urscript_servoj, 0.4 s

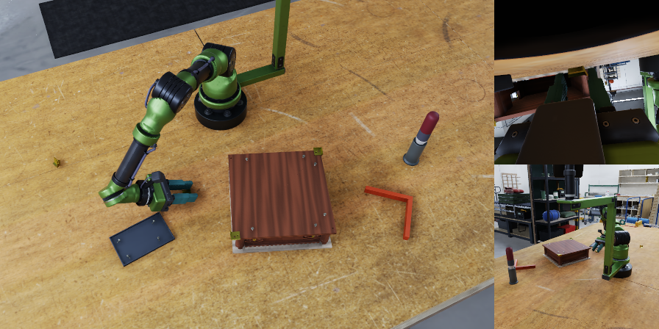R joints 41 59 -23 89 1 124 -35, 266 -204 22, 3 88 -47, -100 4 0, 34. Camera 943 -341 1097, -53 24 -81, 41 91 1
servoj([0.7079, 1.0370, -0.4037, 1.5472, 0.0140, 2.1689, -0.6148])
rq_move(162)

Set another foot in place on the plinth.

servoj([0.6930, 0.9794, -0.4414, 1.5486, 0.0052, 2.1495, -0.5856])
rq_move(146)
